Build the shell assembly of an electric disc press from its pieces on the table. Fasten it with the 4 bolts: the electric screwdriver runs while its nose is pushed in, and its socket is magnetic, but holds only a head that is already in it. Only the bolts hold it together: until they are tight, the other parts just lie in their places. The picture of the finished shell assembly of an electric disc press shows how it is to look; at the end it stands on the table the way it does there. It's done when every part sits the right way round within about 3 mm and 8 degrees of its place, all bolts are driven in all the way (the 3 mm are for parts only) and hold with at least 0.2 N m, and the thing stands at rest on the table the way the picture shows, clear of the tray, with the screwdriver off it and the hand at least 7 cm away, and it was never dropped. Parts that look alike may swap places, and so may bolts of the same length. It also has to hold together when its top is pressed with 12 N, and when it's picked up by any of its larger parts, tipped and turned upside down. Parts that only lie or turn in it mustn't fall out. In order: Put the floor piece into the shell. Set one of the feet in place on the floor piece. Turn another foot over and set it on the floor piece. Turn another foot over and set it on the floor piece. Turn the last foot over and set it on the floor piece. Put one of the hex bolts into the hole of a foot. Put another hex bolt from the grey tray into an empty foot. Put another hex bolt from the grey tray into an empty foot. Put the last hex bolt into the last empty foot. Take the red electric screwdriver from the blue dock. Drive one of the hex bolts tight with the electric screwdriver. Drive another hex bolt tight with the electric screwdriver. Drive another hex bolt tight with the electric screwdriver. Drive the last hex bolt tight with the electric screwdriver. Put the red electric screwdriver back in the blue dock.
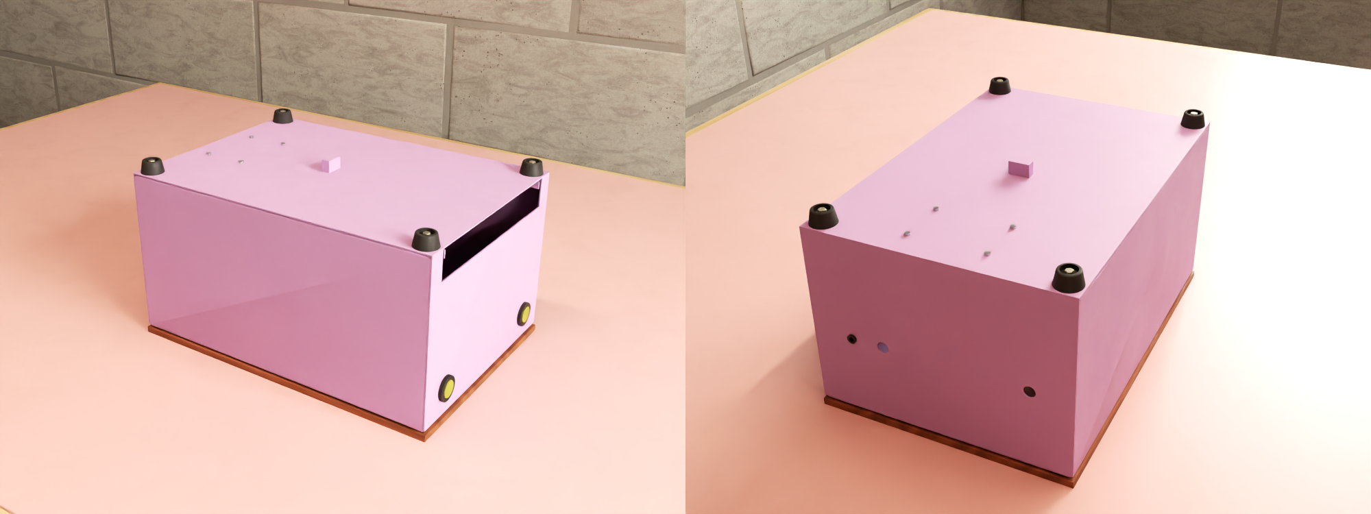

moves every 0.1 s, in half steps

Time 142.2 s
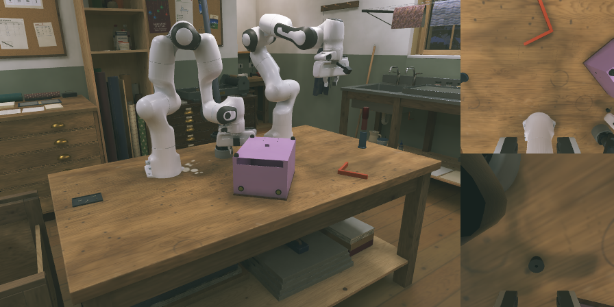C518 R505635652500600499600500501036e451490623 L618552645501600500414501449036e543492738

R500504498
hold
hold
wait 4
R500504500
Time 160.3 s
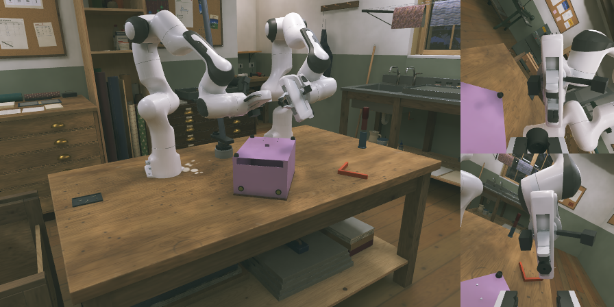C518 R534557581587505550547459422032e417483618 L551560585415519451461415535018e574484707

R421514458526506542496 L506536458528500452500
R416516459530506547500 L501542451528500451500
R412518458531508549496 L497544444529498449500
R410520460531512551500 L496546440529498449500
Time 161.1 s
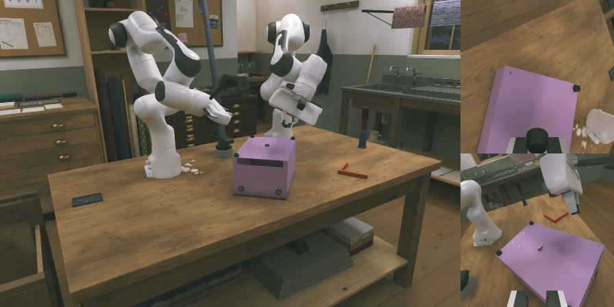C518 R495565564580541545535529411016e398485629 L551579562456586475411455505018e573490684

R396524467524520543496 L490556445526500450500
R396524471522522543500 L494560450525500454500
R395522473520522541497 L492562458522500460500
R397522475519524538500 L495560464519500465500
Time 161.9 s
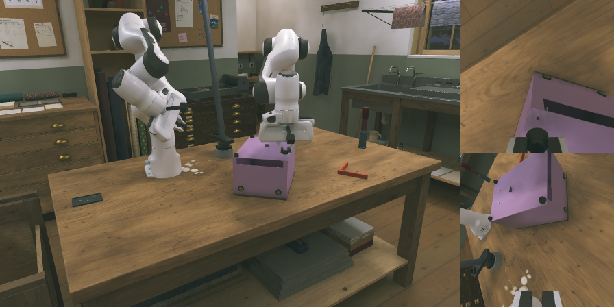C518 R451575553563569535476561424009e398487641 L550600547500600500400500499018e566508658

R395528483513530535500
R396530488513530535500 L500502500
R396532490514532533500
R396532492512534533500
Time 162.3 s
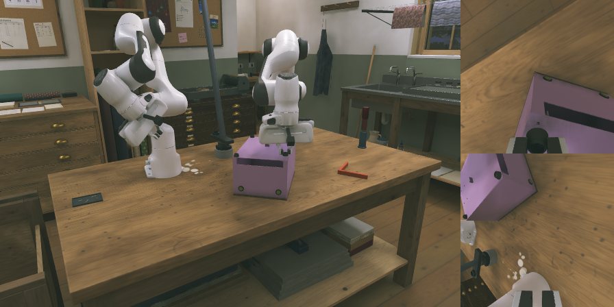C518 R429581551553580530445558440009e402487643 L550601547500600500400500499018e566508658

R395532494510534533500
R397534494508534532500
R397536496506536532500
R396536498506538530500
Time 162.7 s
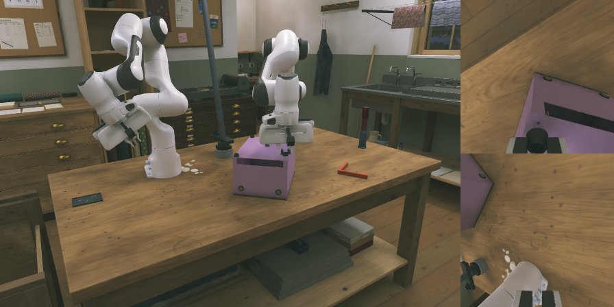C518 R407588550541589523420546462009e405486642 L550601547500600500400500499018e566508658

R398538500504538529500
R402540501504540529500
R404544503502542529500
R403548505500544529500
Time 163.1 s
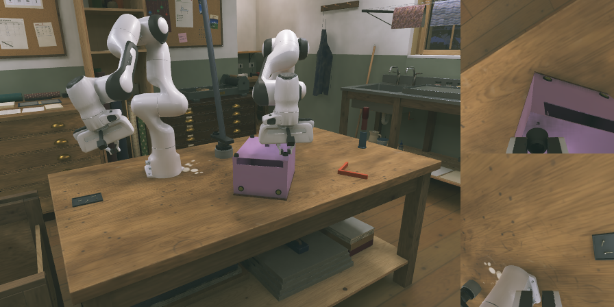C518 R388596550530594516406532486009e408484637 L550601547500600500400500499018e566508658

R403552505498546528500
R407556506497546528500
R411560507495548527500
R415564510493546527500
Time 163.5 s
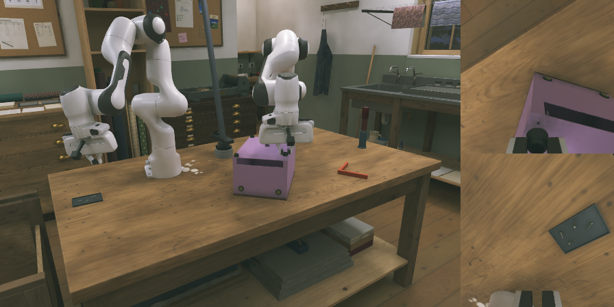C518 R368607551515599508403513519009e407484627 L550601547500600500400500499018e566508658

R420570511493540523500
R431578511495530517500
R439584508496520511500
R452584507496512507500
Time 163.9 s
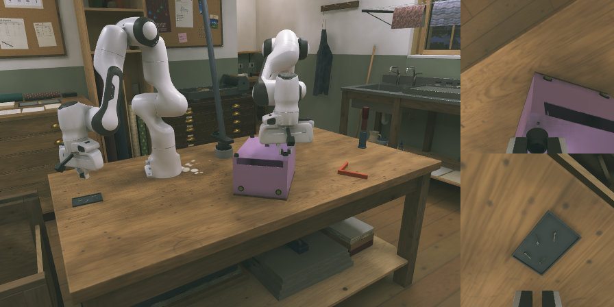C518 R352622553503600502410502544009e404487606 L550601547500600500400500499018e566508658

R464574507
R476560506499502504500
R487542504
R496526501
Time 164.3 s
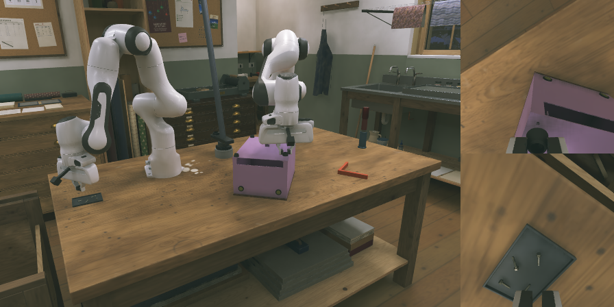C518 R345637555501600501412500547009e399494590 L550601547500600500400500499018e566508658

R498510500
hold
hold
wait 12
L498504500
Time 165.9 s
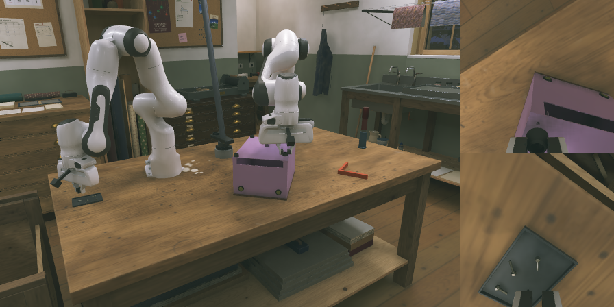C518 R345638555500600500412500547009e399495588 L550601547500600500400500499018e566508658

L498510500
L498514500
L498514498
L500512498
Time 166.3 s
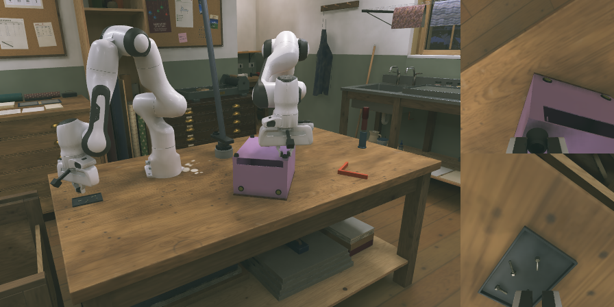C518 R345638555500600500412500547009e399495588 L549604547500600500400500499018e566509657

L500510500
L500506502
L500504502
L500502500
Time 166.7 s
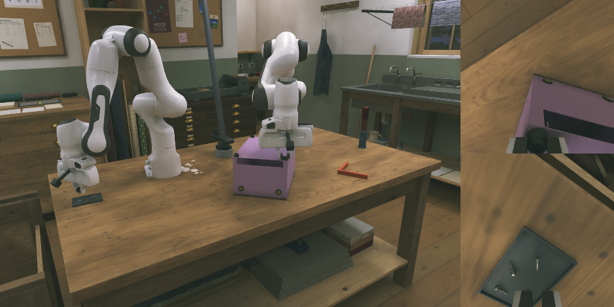C518 R345638555500600500412500547009e399495588 L549605547500600500400500499018e566510657

hold
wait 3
L500500500500500500516
hold
hold
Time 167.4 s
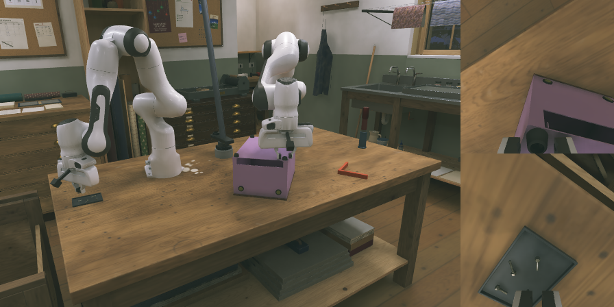C518 R345638555500600500412500547009e399495588 L549605547500600500400500499031e566510657

hold
hold
L500496500
L500488500
L500476500
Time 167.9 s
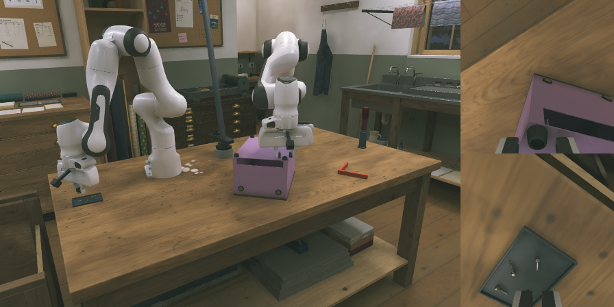C518 R345638555500600500412500547009e399495588 L549604547500600500400500499034e566510657

L500466500
L500466498
L500474500
L500488502
